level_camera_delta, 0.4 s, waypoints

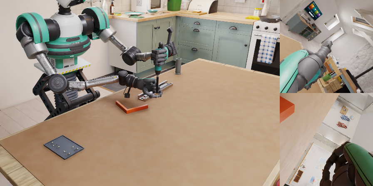R 95 545 1178, 44 19 -88, 89 0 45, 0, tips 18 40 106, 19 52 108, 7 45 63, -10 43 56, -22 42 51. L 36 316 1158, -90 -5 -43, -44 2 90, 0, tips 65 -95 79, 22 -47 82, 5 -45 82, -11 -39 79, -30 -52 78. Base. Camera 658, 0 41 91, 100 -1 0

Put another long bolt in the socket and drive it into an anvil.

R500499499500508499500t503517489i503486490m500500501r500500500l500500500 L500499500500500499500t499500500i500500497m500499496r500499496l500500500
